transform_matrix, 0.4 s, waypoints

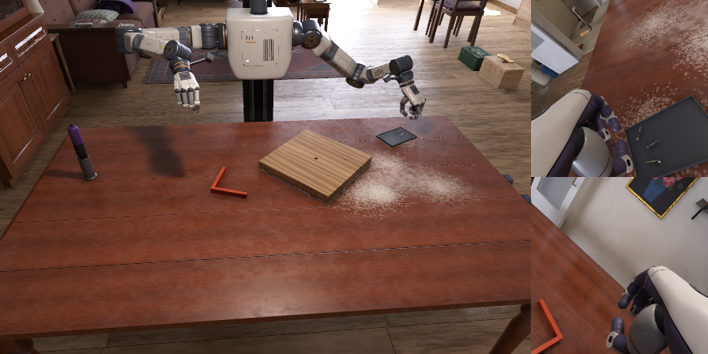R 639 -240 268, 37 10 -93, 89 24 38, 4, tips 18 33 106, 18 61 108, 7 44 74, -10 40 66, -21 39 60. L 397 609 81, 0 0 -100, -85 -53 0, 5, tips 18 -33 106, 18 -62 108, 6 -43 75, -10 -40 66, -21 -39 60. Base. Camera 1732 -94 856, -78 6 -62, 7 100 0
right matrix: -0.260 0.894 0.365 0.639 0.966 0.240 0.100 -0.240 0.002 0.379 -0.926 0.268; gripper: 0.004; thumb: 0.018 0.033 0.106; index: 0.018 0.061 0.108; middle: 0.007 0.044 0.074; ring: -0.010 0.040 0.066; little: -0.021 0.039 0.060
left matrix: 0.526 -0.851 -0.004 0.397 -0.851 -0.526 0.002 0.609 -0.004 0.002 -1.000 0.081; gripper: 0.005; thumb: 0.018 -0.033 0.106; index: 0.018 -0.062 0.108; middle: 0.006 -0.043 0.075; ring: -0.010 -0.040 0.066; little: -0.021 -0.039 0.060
base: 0.000 0.000 0.000

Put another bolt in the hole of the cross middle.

right matrix: -0.259 0.894 0.365 0.639 0.966 0.240 0.099 -0.240 0.001 0.379 -0.926 0.267; ring: -0.010 0.040 0.065
left matrix: 0.275 -0.961 0.000 0.398 -0.961 -0.275 0.003 0.613 -0.003 -0.001 -1.000 0.046; index: 0.018 -0.061 0.108
base: 0.000 0.001 0.001
